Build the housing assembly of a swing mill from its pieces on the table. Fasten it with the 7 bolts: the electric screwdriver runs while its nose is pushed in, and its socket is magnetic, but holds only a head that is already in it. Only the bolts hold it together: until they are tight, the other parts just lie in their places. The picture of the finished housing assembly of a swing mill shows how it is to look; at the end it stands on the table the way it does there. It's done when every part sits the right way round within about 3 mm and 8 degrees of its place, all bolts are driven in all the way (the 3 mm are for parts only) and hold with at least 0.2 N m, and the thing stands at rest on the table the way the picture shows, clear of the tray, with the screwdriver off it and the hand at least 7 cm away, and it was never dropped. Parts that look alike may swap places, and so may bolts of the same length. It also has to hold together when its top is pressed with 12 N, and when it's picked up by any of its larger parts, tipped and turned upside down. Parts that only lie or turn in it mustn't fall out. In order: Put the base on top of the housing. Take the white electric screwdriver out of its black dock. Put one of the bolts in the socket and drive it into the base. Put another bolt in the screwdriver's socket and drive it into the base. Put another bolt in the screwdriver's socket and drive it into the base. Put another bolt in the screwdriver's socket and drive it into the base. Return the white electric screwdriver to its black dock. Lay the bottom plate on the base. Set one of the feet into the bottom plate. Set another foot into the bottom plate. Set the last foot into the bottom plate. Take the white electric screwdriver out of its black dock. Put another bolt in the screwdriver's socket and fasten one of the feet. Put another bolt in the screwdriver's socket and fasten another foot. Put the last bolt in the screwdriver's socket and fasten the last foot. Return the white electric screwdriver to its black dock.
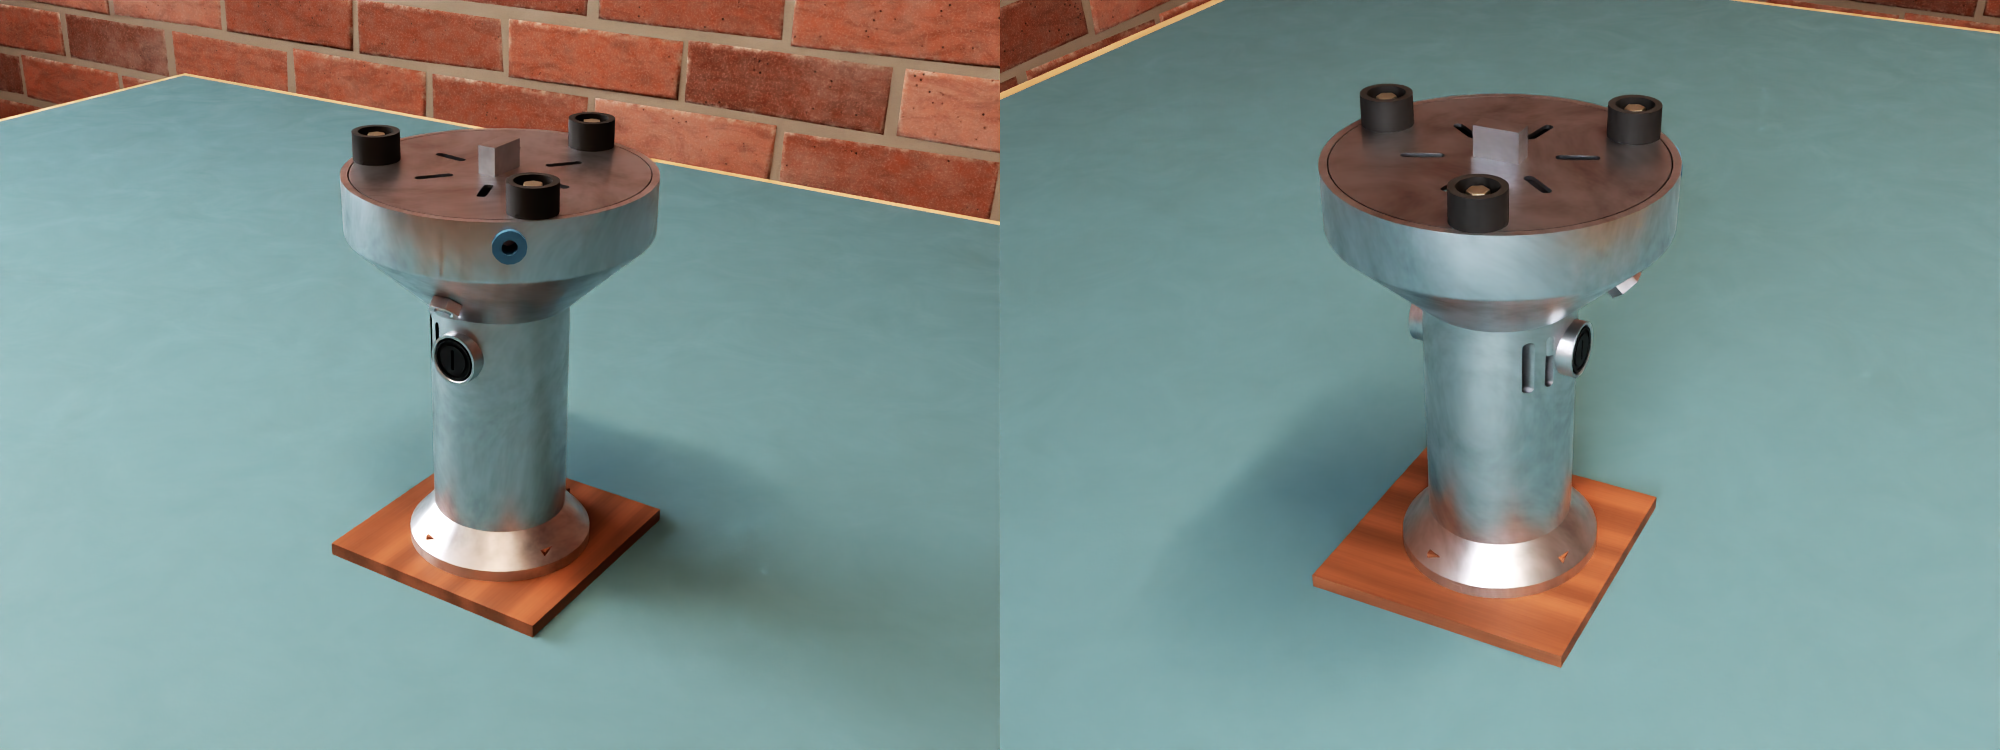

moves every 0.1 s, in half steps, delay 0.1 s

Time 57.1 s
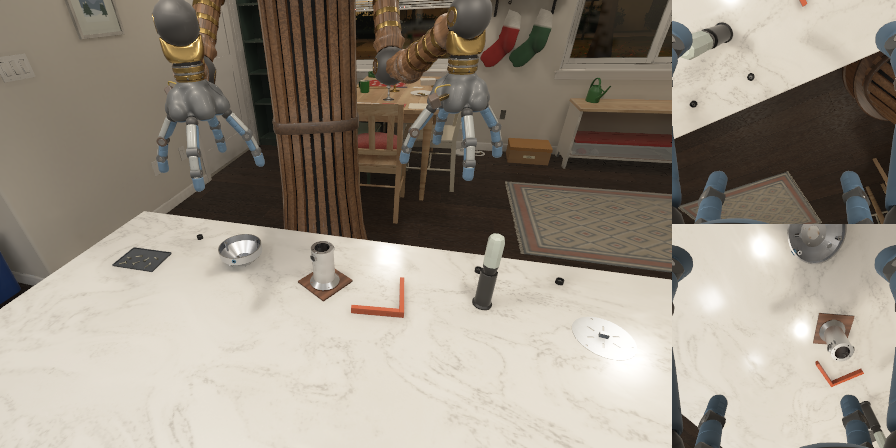C532 R425575444500600500600500505196t500390679i609500679m500609679r391500679e395539538 L565579451500600500400500495195t500610679i610500679m500390679r390500679e540543547

R501498503 L501498503
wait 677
L499498502
L500496500
L499492497497500501500e507496493
L500490493
L500488490497500501500e518494491
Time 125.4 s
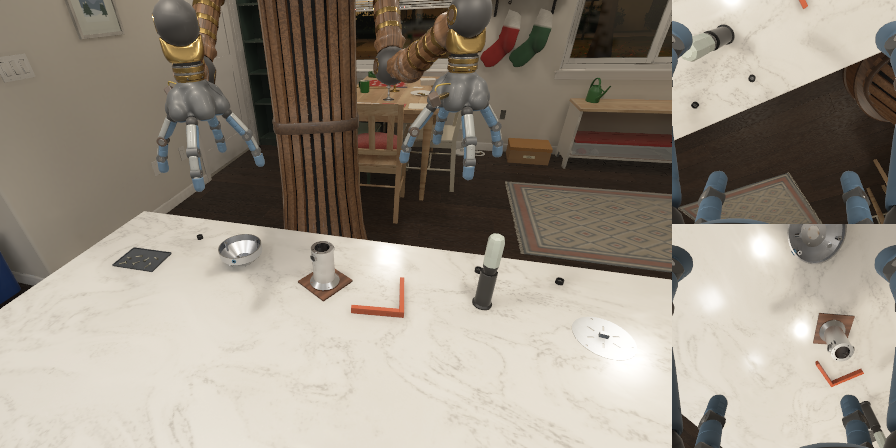C532 R425575444500600500600500505196t500390679i609500679m500609679r391500679e395539538 L564578450500600499400500495195t500610679i610500679m500390679r390500679e541543546

L498486489496500499500e526494491
L500486490496500499500e525494493
L499486487496500499500e526492491
L498486489e530490492
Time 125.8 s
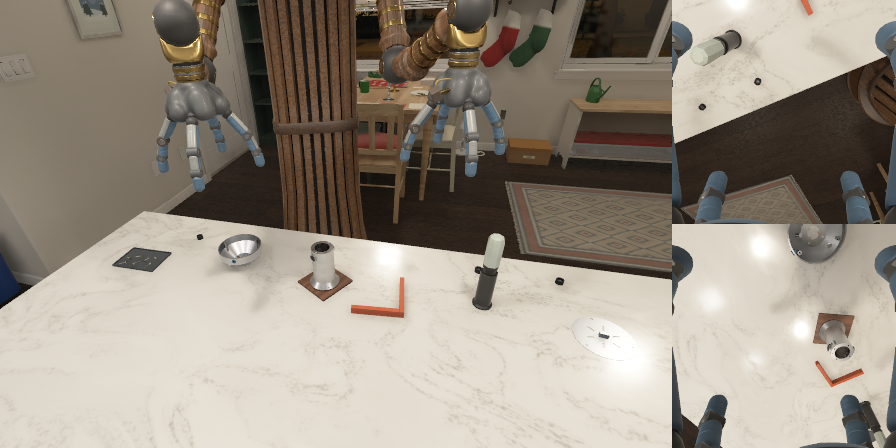C532 R425575444500600500600500505196t500390679i609500679m500609679r391500679e395539538 L564575447501600497400500495195t500610679i610500679m500390679r390500679e545542546

L498488492497502501500e535492492
L499490494e535492495
L499494497e537492496
L500496500499500502500e537492499
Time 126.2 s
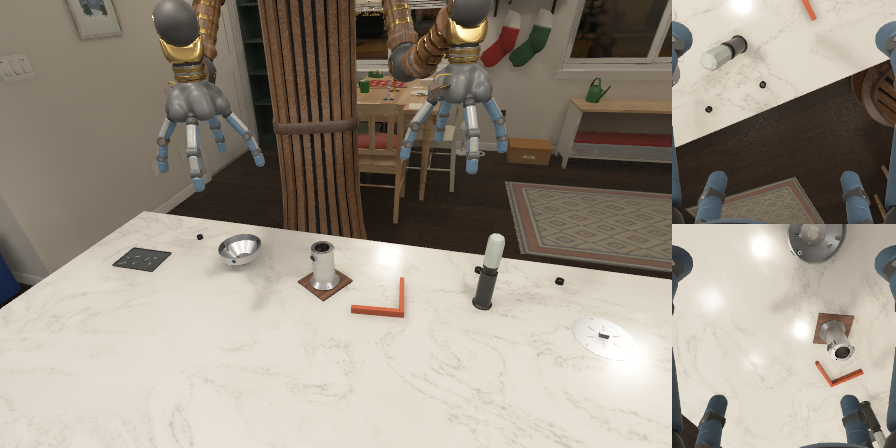C532 R425575444500600500600500505196t500390679i609500679m500609679r391500679e395539538 L564573444501600495400501495195t500610679i610500679m500390679r390500679e552541545

L502500504e538492502
L502502508e538492502
L500506510502500501500e537492503
L501510513e535492502
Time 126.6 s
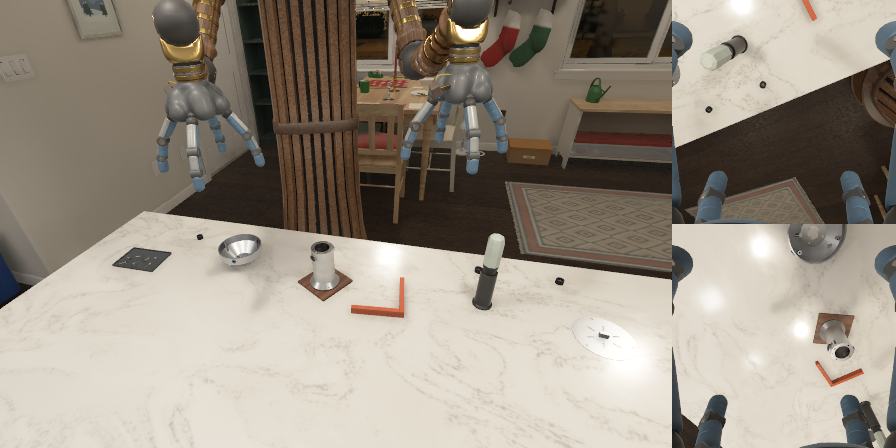C532 R425574444500600500600500505196t500390679i609500679m500609679r391500679e395539538 L564573445501600495400501495195t500610679i610500679m500390679r390500679e560540546

L501510516503500502500e532494503
L500512517503500502500e528494502
L501512516504498501500e525494503
L501510516e523492502
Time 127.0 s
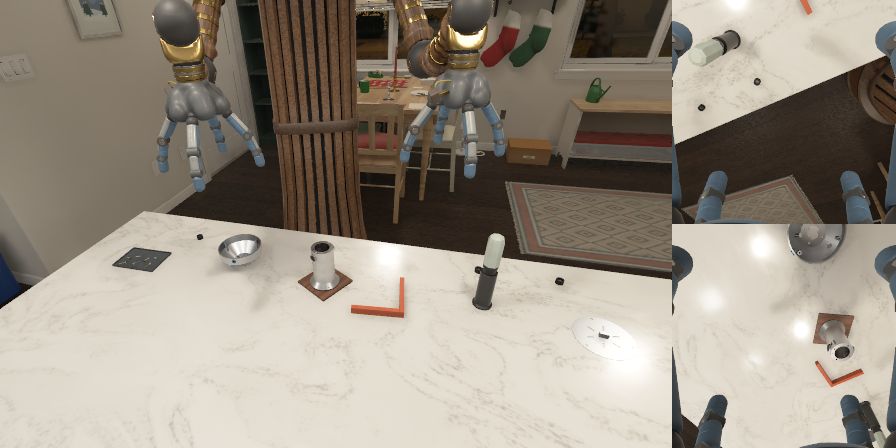C532 R425575444500600500600500505196t500390679i609500679m500609679r391500679e395539538 L564577448500600498400500495195t500610679i610500679m500390679r390500679e567540549

L503508514503500502500
L501506513e514494497
L500504510503500499500
hold
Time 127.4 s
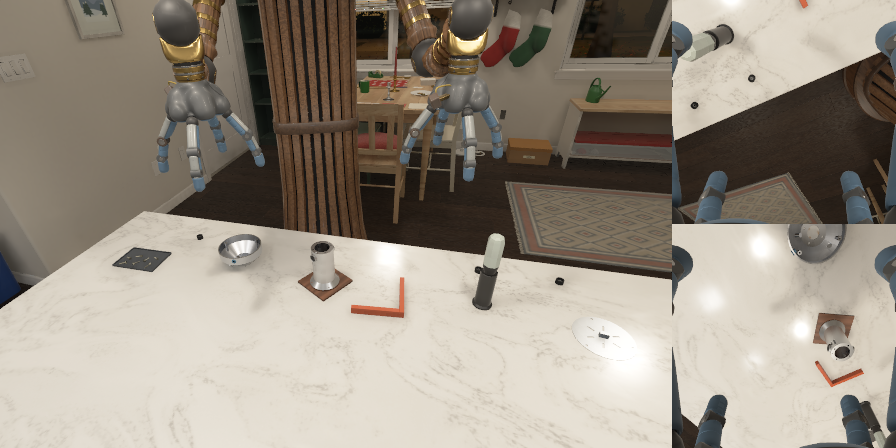C532 R425575444500600500600500505196t500390679i609500679m500609679r391500679e395539538 L565579450500600500400500495195t500610679i610500679m500390679r390500679e570539550

hold
hold
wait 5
B501503498
B504512491
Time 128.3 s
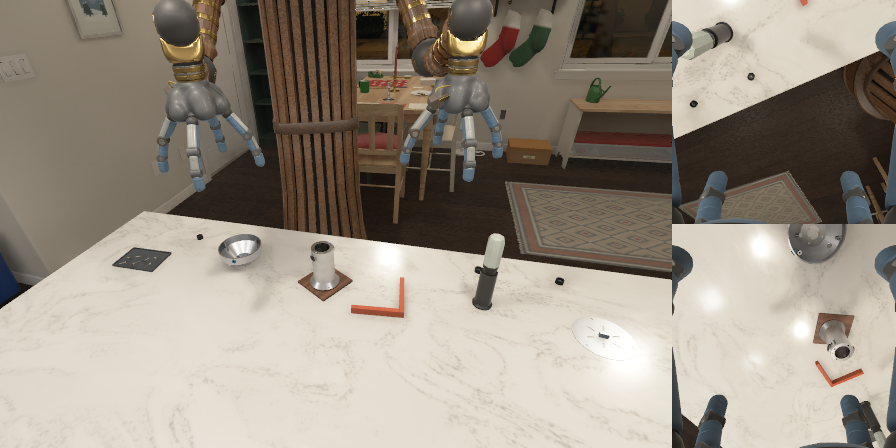C532 R425575444500600500600500505196t500390679i609500679m500609679r391500679e395539538 L565579450500600501400500495195t500610679i610500679m500390679r390500679e571539550

B509525480
B513537471
B516546465
B519552461
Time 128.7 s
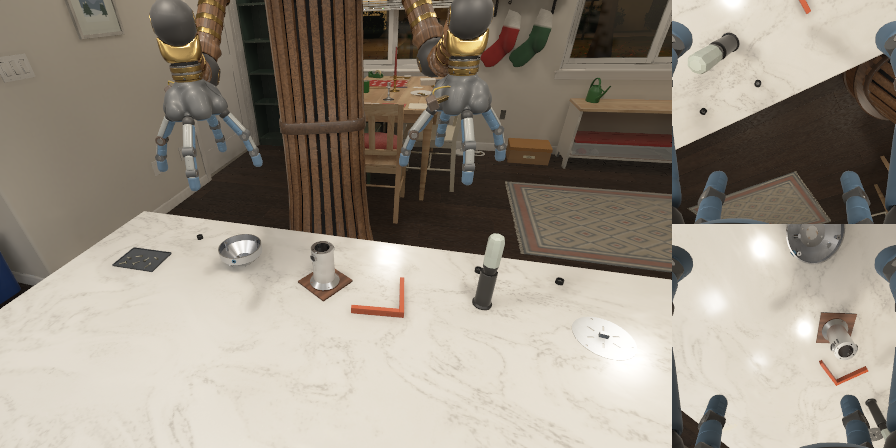C532 R424575444500600500600500500196t500390679i609500679m500609679r391500679e401539539 L564578443501600500400501500195t500610679i610500679m500390679r390500679e577539542

B520554458
B519551459
B517546463
B514538469
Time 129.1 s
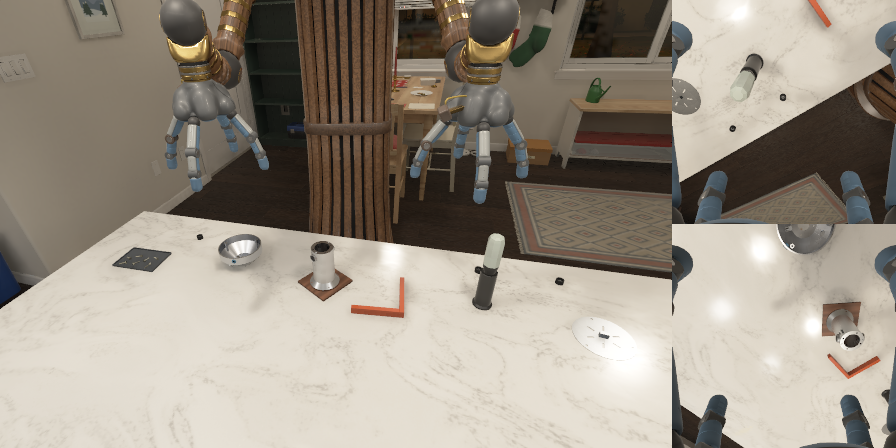C532 R429574443500600500599500488196t500390679i609500679m500609679r391500679e415539541 L567579425500600501401500512195t500610679i610500679m500390679r390500679e590539523

B510527478
B505515488
hold
hold
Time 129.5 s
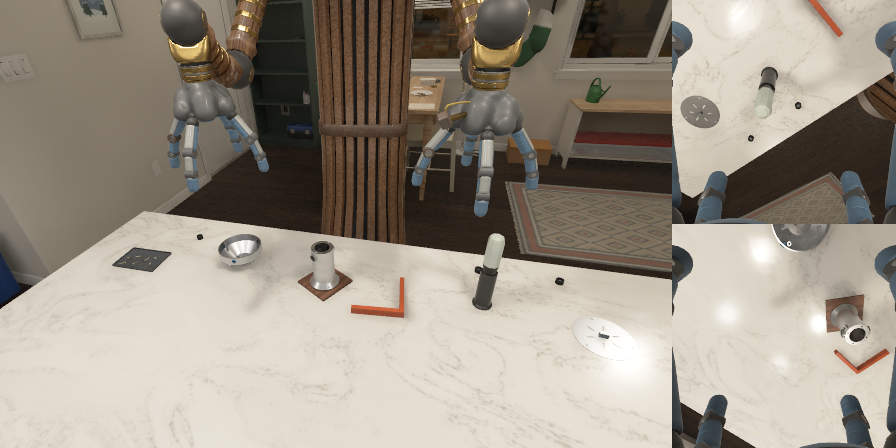C532 R429575443500600500598500481196t500390679i609500679m500609679r391500679e422539542 L566579416500600501402500519195t500610679i610500679m500390679r390500679e595539511

hold
hold
hold
hold
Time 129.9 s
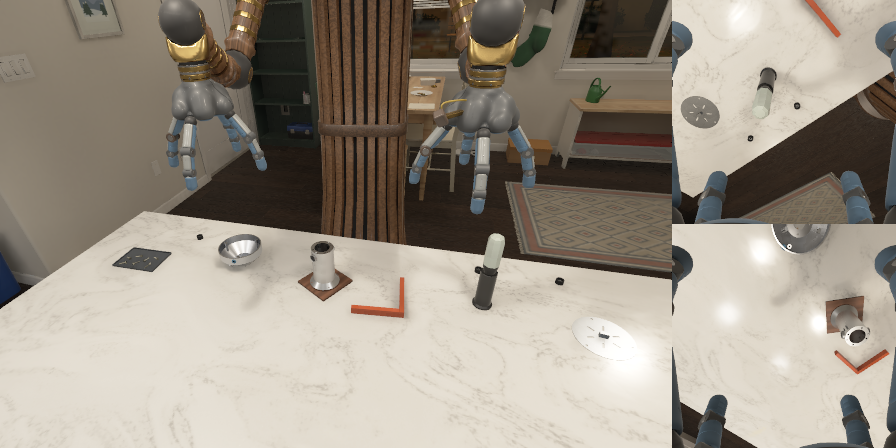C532 R428574444500600500598500481196t500390679i609500679m500609679r391500679e422539542 L565578416501600500402501519195t500610679i610500679m500390679r390500679e595539511

hold
hold
hold
hold
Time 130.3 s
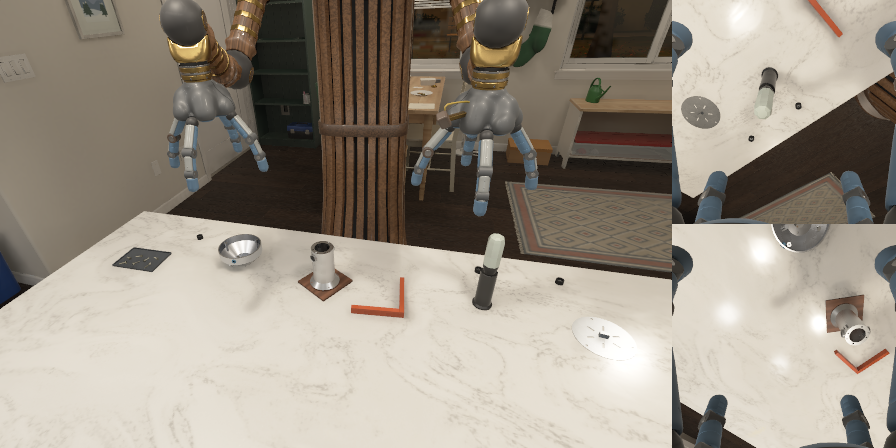C532 R429575443500600500598500481196t500390679i609500679m500609679r391500679e423539542 L566579416500600501402500519195t500610679i610500679m500390679r390500679e596539511

hold
hold
hold
hold
hold
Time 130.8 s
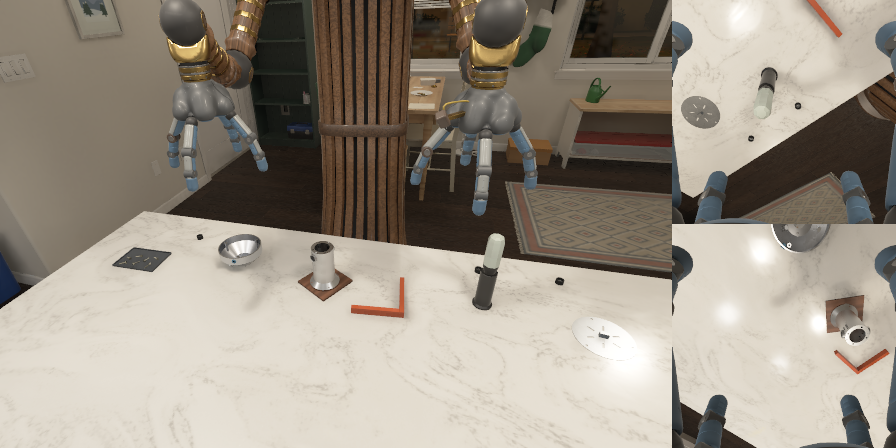C532 R429575443500600500598500481196t500390679i609500679m500609679r391500679e423539542 L565579416500600501402500519195t500610679i610500679m500390679r390500679e595539511

R501496503e486496493
hold
Re477496491 L499496502
Re470496491
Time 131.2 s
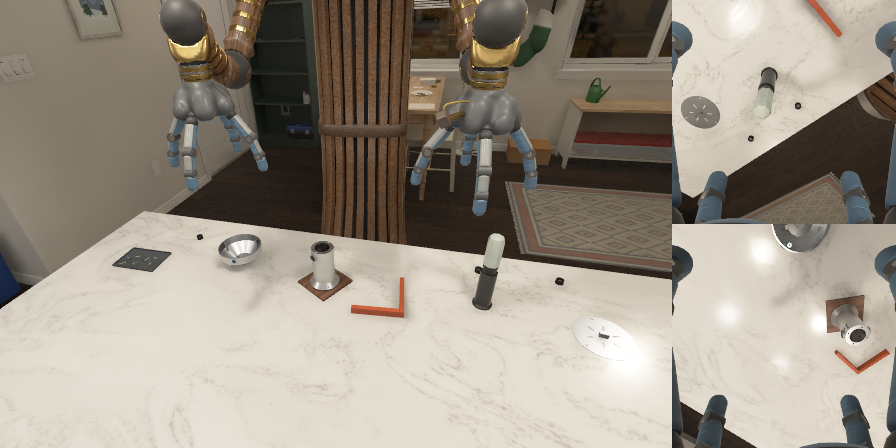C532 R429574444500600500598500481196t500390679i609500679m500609679r391500679e421539542 L565579416500600501402500519195t500610679i610500679m500390679r390500679e596540511

Re466498489 L501498503
Re469498488
Re467498487 Le513506485
Re465496488 L499496502e526502479
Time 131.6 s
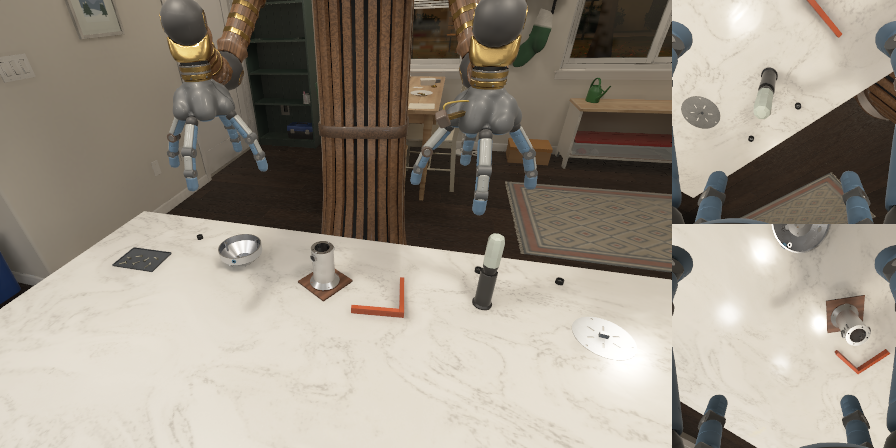C532 R429574443499600500598501481196t500390679i609500679m500609679r391500679e415540541 L565579416500600500402500519195t500610679i610500679m500390679r390500679e596542510

Re463498487 Le539498476
Re464498485 Le541498475
Re465498483 Le541498475
R499496502e465498483 Le540498474
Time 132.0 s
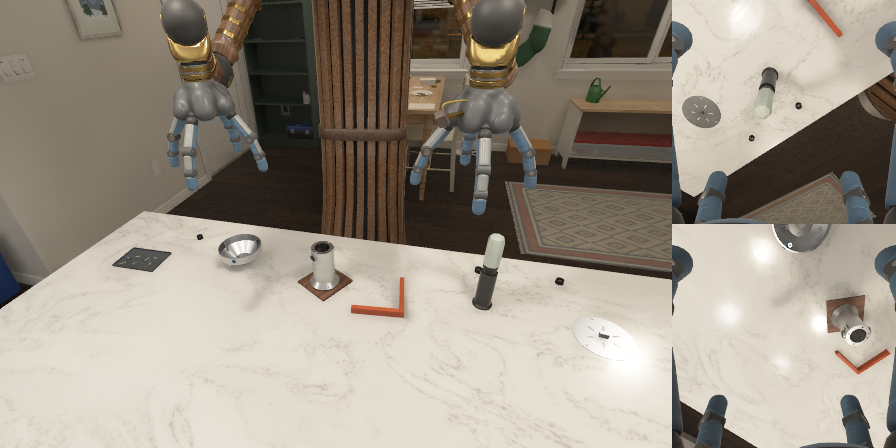C532 R429574443499600500598500481196t500390679i609500679m500609679r391500679e407540539 L565579416501600500402501519195t500610679i610500679m500390679r390500679e603543507

Re465498483 Le537498475
Re465498483 Le535498473
Re466500482 Le534498472
Re469500481 Le531500473
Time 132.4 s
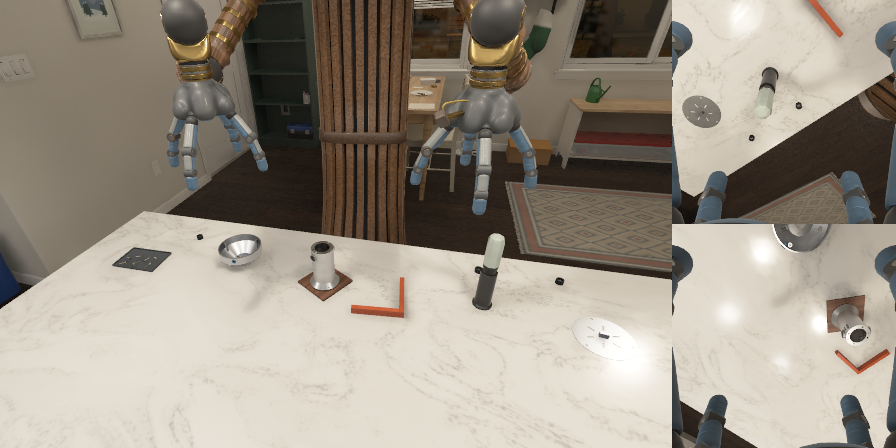C532 R429574443499600500598501481196t500390679i609500679m500609679r391500679e399541537 L565579416501600500402501519195t500610679i610500679m500390679r390500679e612544502

Re469500481 Le529500472
Re469500481 Le528500473
Re472500481 Le528500473
Re472500481 Le525500474
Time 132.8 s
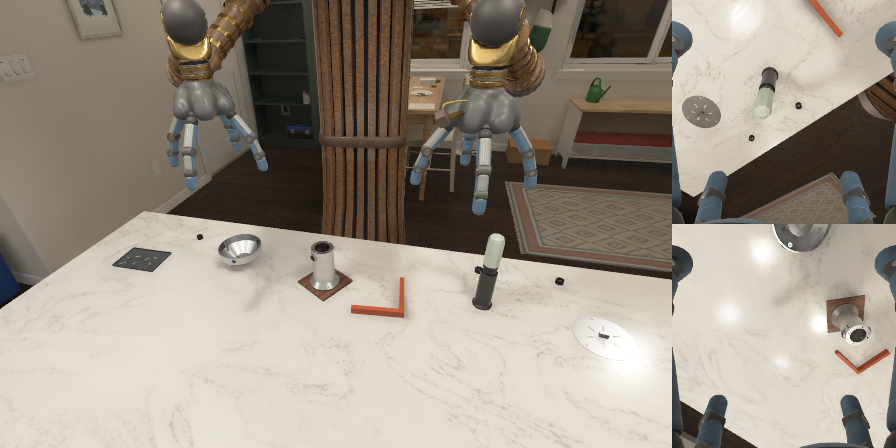C532 R429574443499600500598500481196t500390679i609500679m500609679r391500679e392541534 L565579416501600500402501519195t500610679i610500679m500390679r390500679e619545498

Re475500480 Le523500474
Re476502481 Le523502474
Re476502481 Le520502475
Re478502482 Le520502475
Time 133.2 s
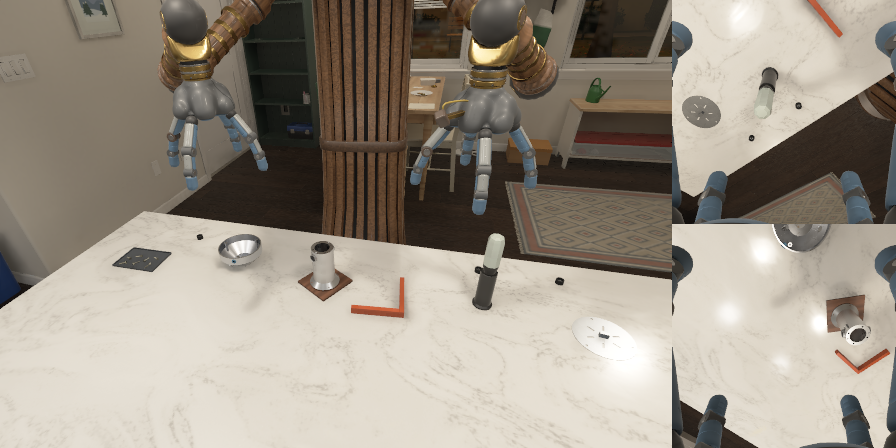C532 R429574443500600500598500481196t500390679i609500679m500609679r391500679e387542531 L565579416501600500402501519195t500610679i610500679m500390679r390500679e625545493

Re479502481 Le517502475
Re481502482 L501498503e516502477
Re483504483 L501498503e514502476
Re484504481 Le513504477
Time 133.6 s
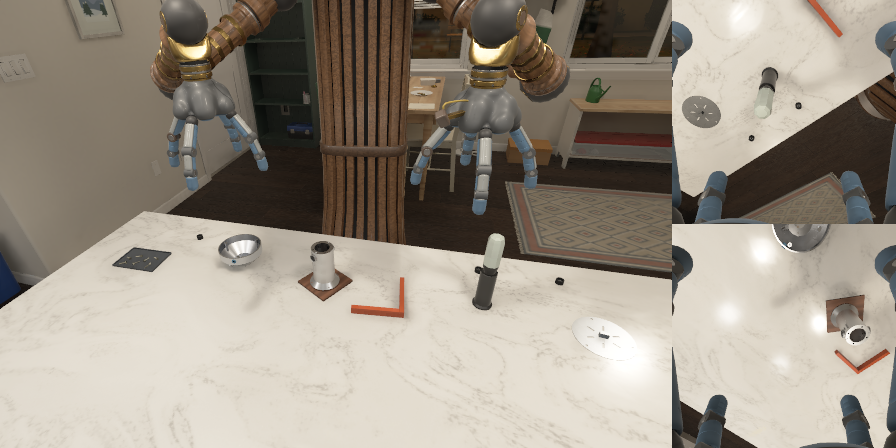C532 R429574443500600500598500481196t500390679i609500679m500609679r391500679e382543528 L565579416501600500402501519195t500610679i610500679m500390679r390500679e629546489

Re485502483 Le510504478
Re485504483 L501498503e510504478
Re487504484 Le509502480
Re489504485 Le509504480
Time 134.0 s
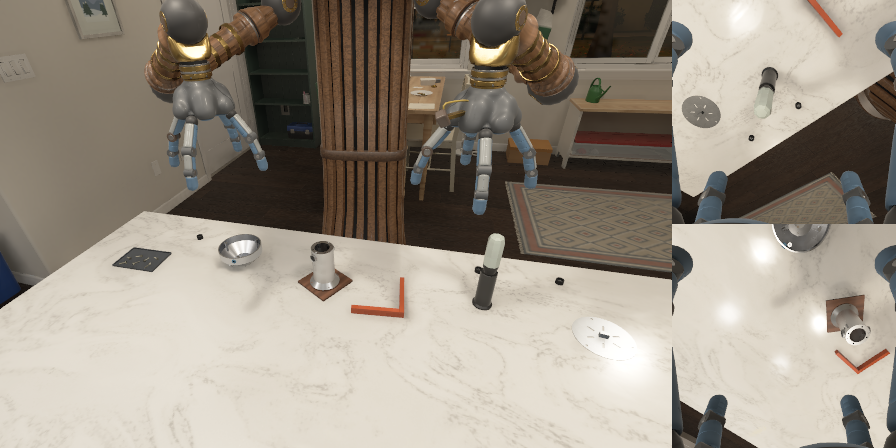C532 R429574443500600500598500481196t500390679i609500679m500609679r391500679e378544525 L565579416501600500402501519195t500610679i610500679m500390679r390500679e633547485

Re489504485 Le506504480
Re490504486 Le505504482
Le505504482
Re492504487
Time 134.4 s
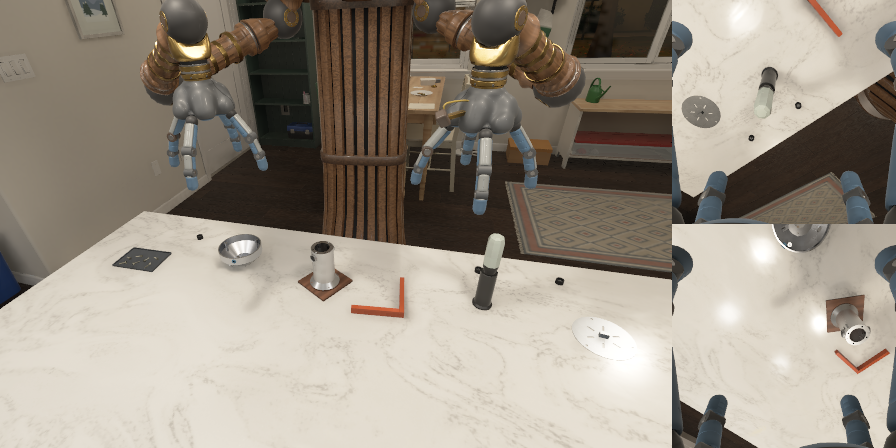C532 R429574443500600500598500481196t500390679i609500679m500609679r391500679e375545523 L565579416501600500402501519195t500610679i610500679m500390679r390500679e635548482

R501500503 Le503502485
Re495502489
hold
Le501500488
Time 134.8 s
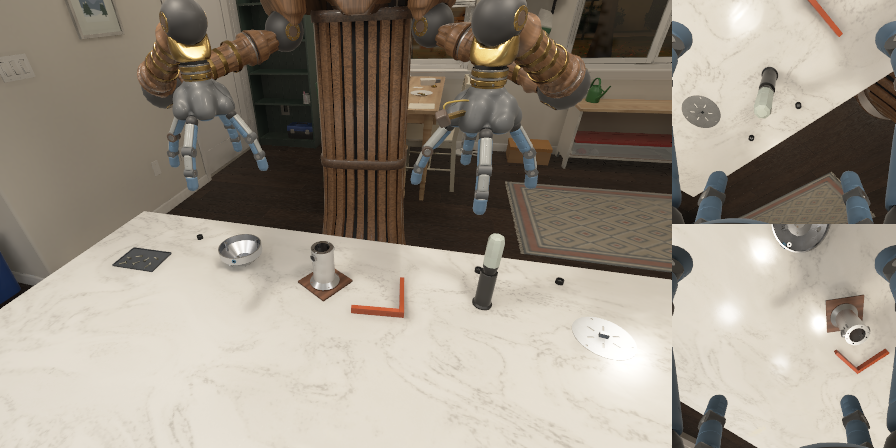C532 R429574443500600500598500481196t500390679i609500679m500609679r391500679e374546521 L566578416501600500402501519195t500610679i610500679m500390679r390500679e637549480

Re497504491
Le502504487
R499498502e496500492
hold
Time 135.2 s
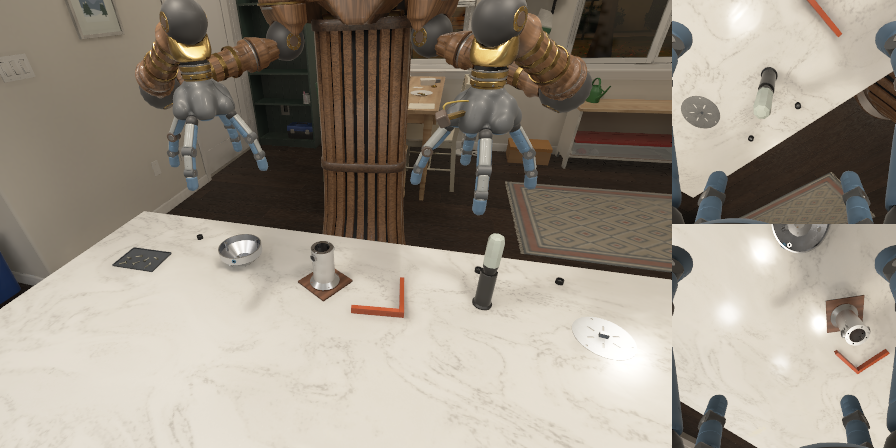C532 R429574444500600500598500481196t500390679i609500679m500609679r391500679e373547520 L565579416500600500402500519195t500610679i610500679m500390679r390500679e637550479

hold
L501500503e502496494
hold
hold
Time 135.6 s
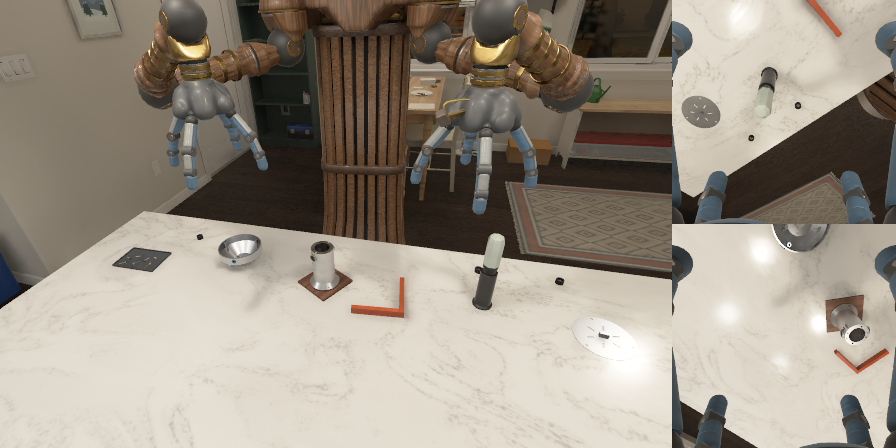C532 R429574444500600500598500481196t500390679i609500679m500609679r391500679e372547520 L565579416501600500402501519195t500610679i610500679m500390679r390500679e638550478

R501498503
hold
hold
Le497506491
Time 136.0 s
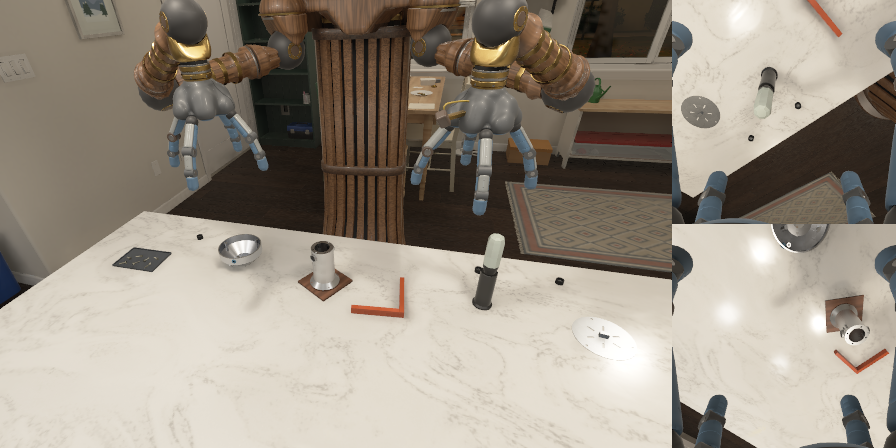C532 R429574444500600500598500481196t500390679i609500679m500609679r391500679e372547520 L565579416501600501402500519195t500610679i610500679m500390679r390500679e638550478

Re497500493
Le498504492
R499498502
hold
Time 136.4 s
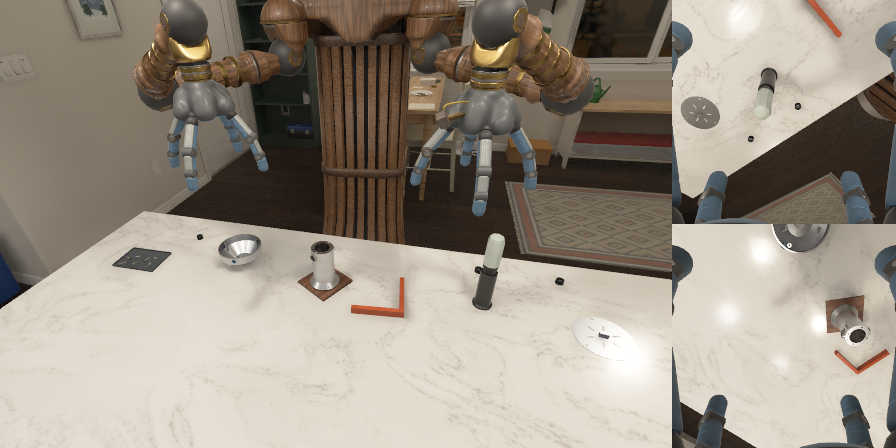C532 R429574444500600500598500481196t500390679i609500679m500609679r391500679e372548519 L565579416500600500402500519195t500610679i610500679m500390679r390500679e638551477

hold
hold
hold
hold
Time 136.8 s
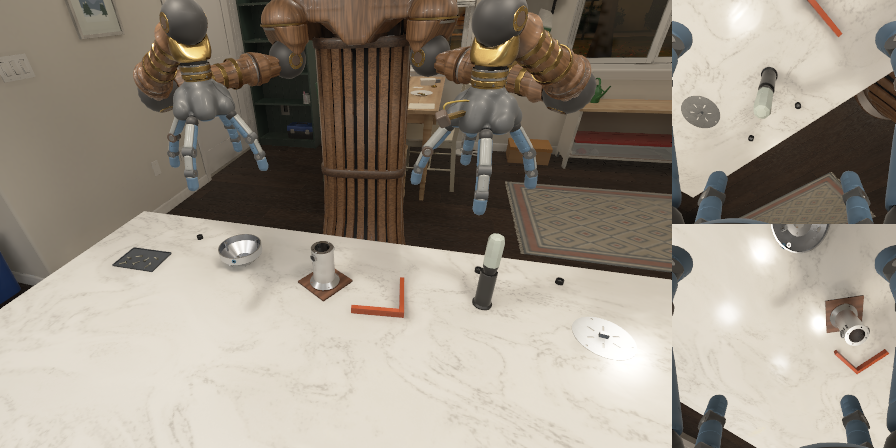C532 R429574444500600500598500481196t500390679i609500679m500609679r391500679e372548519 L565579416501600501402500519195t500610679i610500679m500390679r390500679e638551477

R501498503
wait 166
R499502504t500502500i499500500m500499500r501500500e497490501 L501500503500502500500
R499514509500502500500t500506502i491500503m500491503r509500503e490482510 L501500503500506500500e501490498
R497526515500504500500t500514504i479500506m500479506r521500506e481478521 L503502502500512500500t500496500i496500500m500504500r504500500e509474504
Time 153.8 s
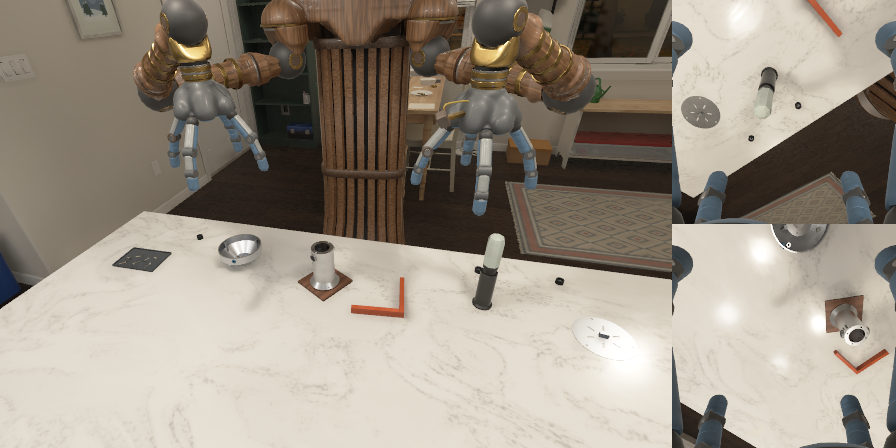C532 R429575444500600500598500481196t500391679i609500679m500609679r391500679e371547519 L566579416500600501402500520195t500610679i610500679m500390679r390500679e638551477

R494538523498508499500t500520505i470500506m500470506r530500506e473472532 L507502505500520500500t500495502i492500503m500508503r508500503e514466507
R492556533498510499500t500513502i480500503m500480503r520500503e469472542 L508508506500528500500t500488503i482500505m500518505r518500505e516466511
R489568541500512500500t500517501i474500501m500474501r526500501e465462551 L509504504499534502500t500479505i469500506m500531506r531500506e518450513
R487580547501514498500t500510499i486500499m500486499r514500499e466466552 L511506502499536502500t500481503i471500504m500529504r529500504e519442515
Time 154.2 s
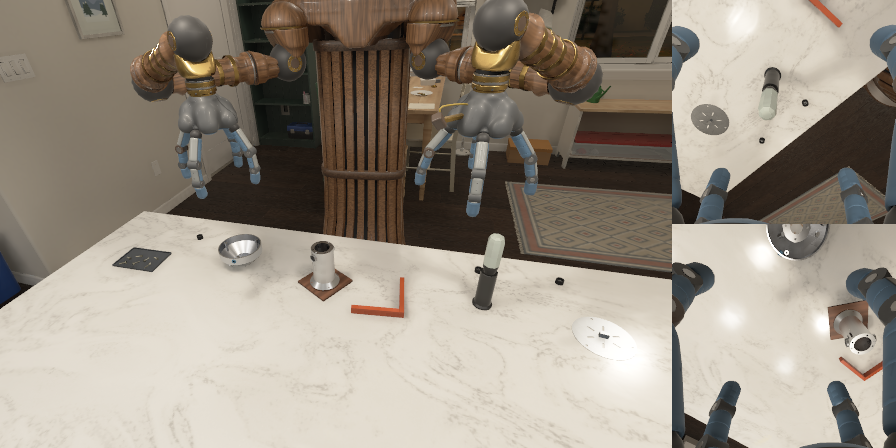C532 R428584448499600500597501476153t500410684i583500685m500583685r417500685e365541527 L567580416501600501406501534186t500604681i602500681m500398681r398500681e642544479

R483584549499514497500t500486495i523500494m500523494r477500494e470502547 L511510502500536500500t500481502i471500501m500529501r529500501e517442514
R484582547498514499500t500485495i526500494m500526494r474500494 L509510501500536500500t500491499i486500499m500514499r514500499e511450512
R484584547500514500500t500486497i524500495m500524495r476500495e478554538 L511508502500536500500t500488498i485500497m500515497r515500497
R484582547501514498500t500498499i506500497m500506497r494500497 L511502502501536503500t500511496i519500495m500481495r481500495e504500505
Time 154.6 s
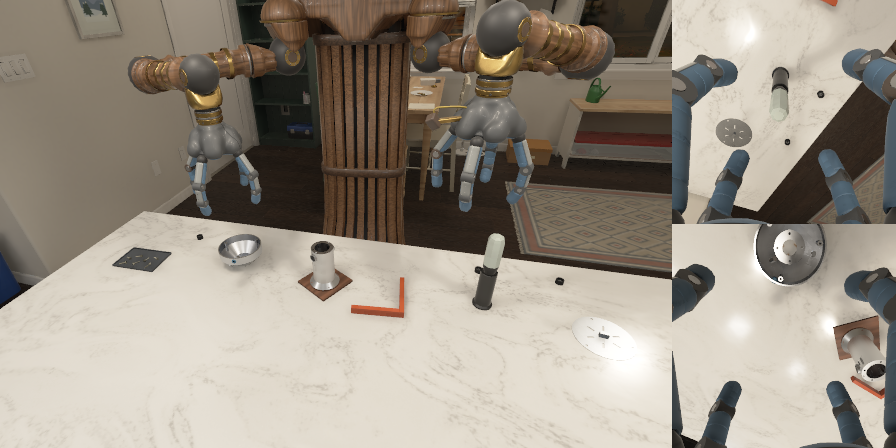C532 R425602458499600500594501465166t500405680i590500682m500590682r410500682e358541538 L569583416501600500419501559127t500580684i567500685m500433685r433500685e646532482

R485580550501514498500t500501500 L511504502501536503500t500499496i512500495m500488495r488500495
R488580550500514500500t500506499i496500499m500496499r504500499 L511506505500538500500t500493497i505500496m500495496r495500496
R488586545500514500500i496500500m500496500r504500500 L511510505500538500500t500493498i500500498m500500498r500500498
R489584536500512500500t500503500e494548533 L511508502500536500500t500507499i509500499m500491499r491500499
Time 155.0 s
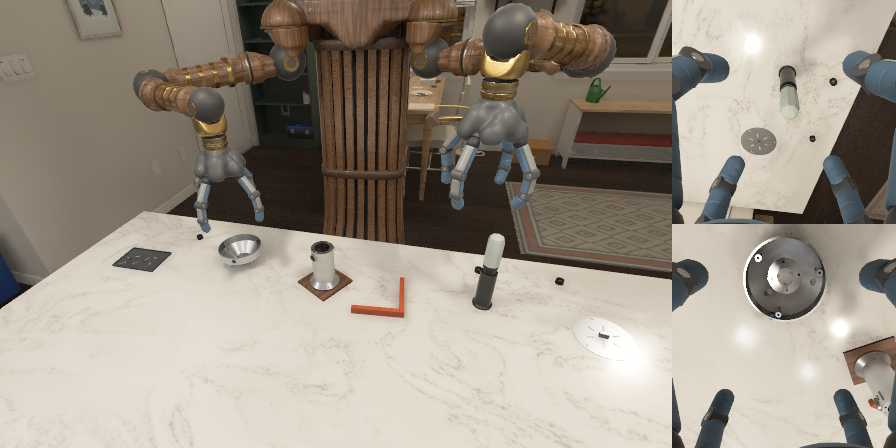C532 R421620468500600500589500455171t500405679i595500679m500595679r405500679e354551548 L571584417501600500439500579133t500577680i575500680m500425680r425500680e648533484

R492572526500508500500 L510508500500536500500t500514500i514500500m500486500r486500500
R494558515500506500500 L511508502500536500500t500501500i502500500m500498500r498500500
R499540509 L512510504500536500500t500501500i502500500m500498500r498500500
R501522503 L511508502500536500500t500497500
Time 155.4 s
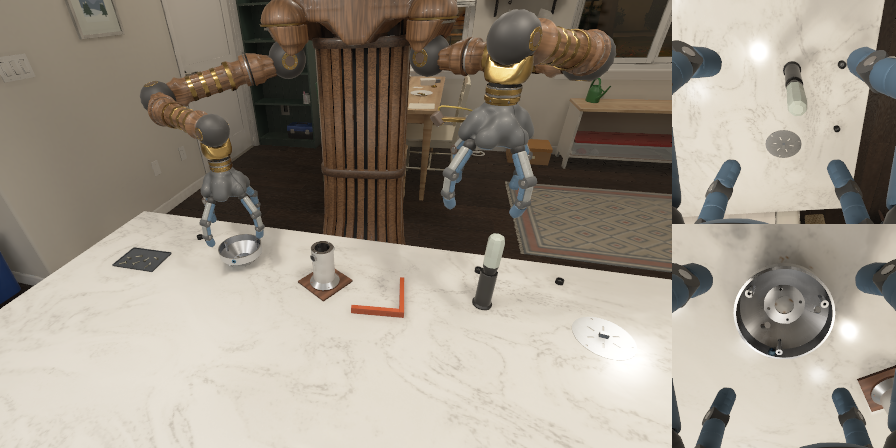C532 R420635473500600500586500450165t500408679i592500679m500592679r408500679e353561554 L573586416501600500461500592149t500585679i584500679m500416679r416500679e650535485

L511506502500536500500i499500500m500501500r501500500e502504501
L511506502500536500500t500496500i496500500m500504500r504500500
R501498503 L512506504498536499500t500496500i494500500m500506500r506500500
L511508505500536500500t500489500i484500500m500516500r516500500
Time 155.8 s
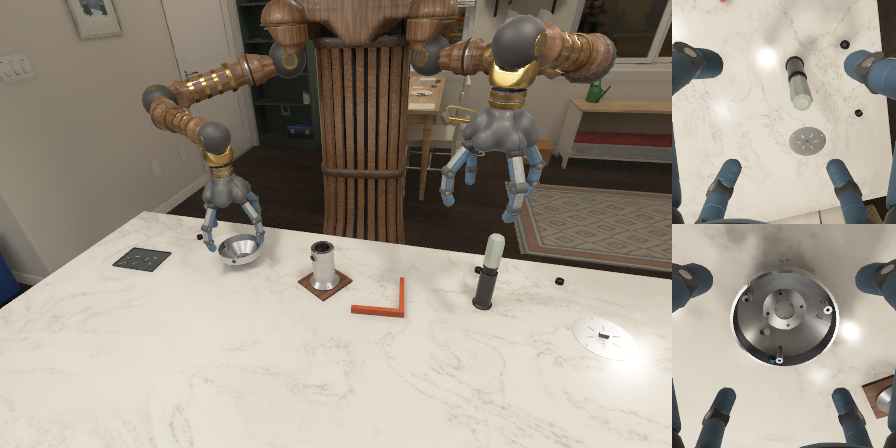C532 R419640474500600500586500449165t500408679i592500679m500592679r408500679e354562554 L576588417500600500491500600142t500581679i581500679m500419679r419500679e651536486

L511508505500536500500t500481498i472500497m500528497r528500497
L511510502500536500500t500480498i473500497m500527497r527500497e503506502
L511508502500536500500t500499500i503500500m500497500r497500500
L511508502500536500500i513500502m500487502r487500502
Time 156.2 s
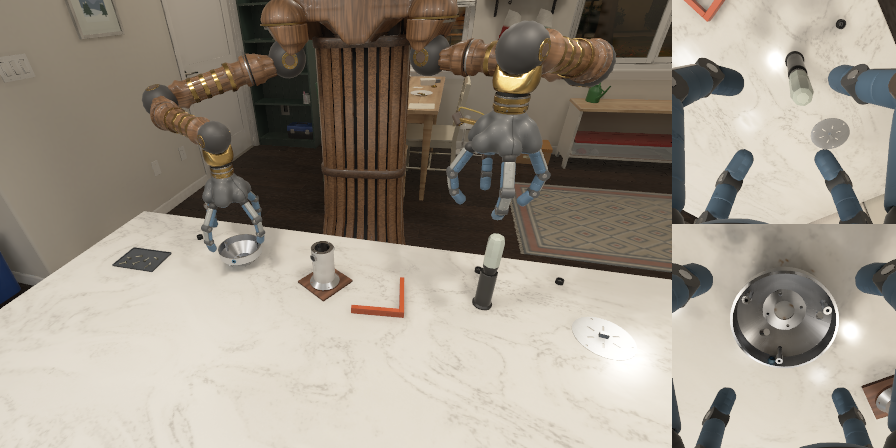C532 R419640474500600500586500449165t500408679i592500679m500592679r408500679e354562554 L578590417500600500520500598098t500562678i556500677m500444677r444500677e653538488

L512510504500536500500
L512508504500536500500t500500501i502500500m500498500r498500500
L512508504500536500500t500498500
L511508502500536500500t500496500i496500500m500504500r504500500e503502502
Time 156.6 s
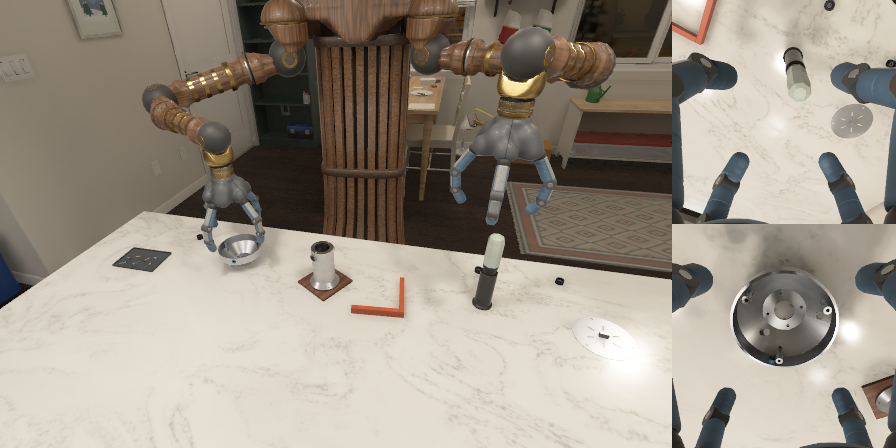C532 R419640474500600500586500449165t500408679i592500679m500592679r408500679e354562554 L581593417500600500546500589116t500568679i568500679m500432679r432500679e654540489

L511508502500538500500t500496500i495500500m500505500r505500500
L511506502500538500500t500489499i485500498m500515498r515500498
L509504501500536500500t500481496i473500494m500527494r527500494
L509508504500536500500t500480495i473500493m500527493r527500493
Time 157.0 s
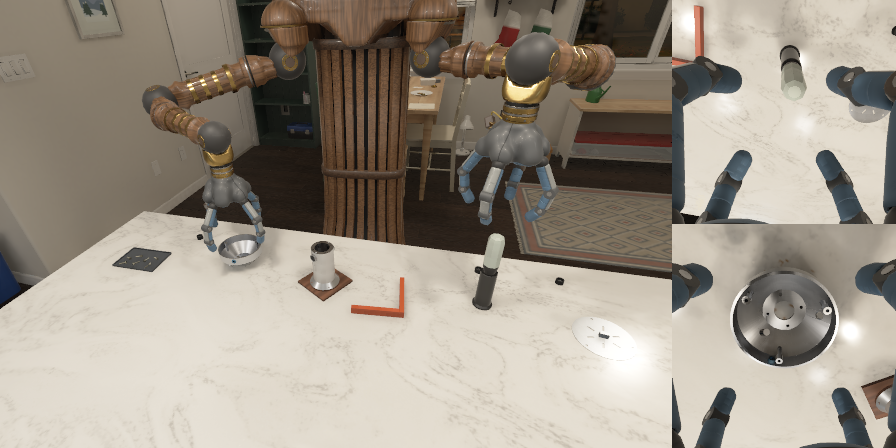C532 R419640474500600500586500449165t500408679i592500679m500592679r408500679e353563554 L583595417500600500570500572103t500562679i561500678m500439679r439500678e655541490

R499500502 L509508504500536500500t500502501i504500502m500496502r496500502e503504502
Re501496496 L509510504500536500500t500506504i511500505m500489505r489500505
L509510504500536500500
L509510504497536501500t500497501i501500501m500499501r499500501
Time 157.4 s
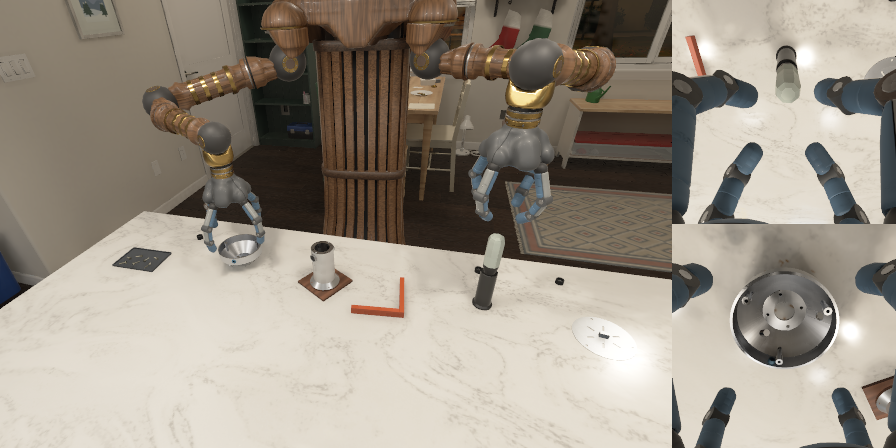C532 R419640474500600500586500449165t500408679i592500679m500592679r408500679e353563554 L585597417500600501587500550082t500553678i549500678m500451678r451500678e657542492

L507516505499536502500t500496499i494500499m500506499r506500499
L503514502500536500500t500491497i485500496m500515496r515500496
L502518501500536500500t500484494i474500491m500526491r526500491
L500518500498536499500t500484495i477500492m500523492r523500492
